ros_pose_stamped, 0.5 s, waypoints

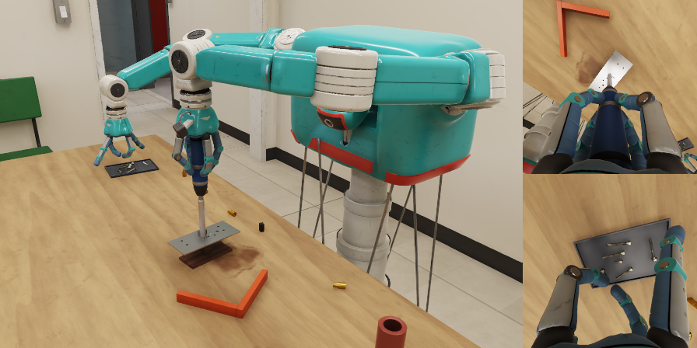R 469 -578 808, 0 -1 -100, -45 90 0, 8, tips 0 -10 111, 90 0 114, 0 11 111, -96 0 109. L 483 -8 967, 0 -1 -100, 100 0 0, 24, tips 0 18 122, 19 0 122, 0 -20 122, -19 0 122. Base. Camera 860 783 1315, -51 -77 -38, -83 55 1
right_pose: {position: {x: 0.4691, y: -0.5784, z: 0.8082}, orientation: {x: 0.229, y: -0.973, z: 0.003, w: 0.003}}
right_gripper: {position: 0.0078}
right_thumb: {thumb_x: 0.0000, thumb_y: -0.0104, thumb_z: 0.1111}
right_index: {index_x: 0.0897, index_y: 0.0000, index_z: 0.1141}
right_middle: {middle_x: 0.0000, middle_y: 0.0108, middle_z: 0.1110}
right_ring: {ring_x: -0.0962, ring_y: 0.0000, ring_z: 0.1085}
left_pose: {position: {x: 0.4826, y: -0.0078, z: 0.9670}, orientation: {x: 0.708, y: 0.706, z: -0.003, w: 0.001}}
left_gripper: {position: 0.0237}
left_thumb: {thumb_x: 0.0000, thumb_y: 0.0176, thumb_z: 0.1218}
left_index: {index_x: 0.0186, index_y: 0.0000, index_z: 0.1220}
left_middle: {middle_x: 0.0000, middle_y: -0.0195, middle_z: 0.1220}
left_ring: {ring_x: -0.0188, ring_y: 0.0000, ring_z: 0.1220}
base: {forward: 0.0000, left: 0.0000, turn_left: 0.000}

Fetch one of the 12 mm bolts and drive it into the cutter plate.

right_pose: {position: {x: 0.4691, y: -0.5784, z: 0.8084}, orientation: {x: 0.229, y: -0.973, z: 0.003, w: 0.003}}
right_gripper: {position: 0.0079}
right_thumb: {thumb_x: 0.0000, thumb_y: -0.0102, thumb_z: 0.1111}
right_index: {index_x: 0.0929, index_y: 0.0000, index_z: 0.1111}
right_middle: {middle_x: 0.0000, middle_y: 0.0102, middle_z: 0.1111}
right_ring: {ring_x: -0.0960, ring_y: 0.0000, ring_z: 0.1094}
left_pose: {position: {x: 0.4823, y: -0.0076, z: 0.9582}, orientation: {x: 0.708, y: 0.706, z: -0.002, w: 0.000}}
left_gripper: {position: 0.0090}
left_thumb: {thumb_x: -0.0010, thumb_y: -0.0094, thumb_z: 0.1029}
left_index: {index_x: -0.0164, index_y: -0.0010, index_z: 0.0950}
left_middle: {middle_x: -0.0030, middle_y: 0.0204, middle_z: 0.0850}
left_ring: {ring_x: 0.0212, ring_y: -0.0010, ring_z: 0.0870}
base: {forward: 0.0002, left: 0.0000, turn_left: 0.001}
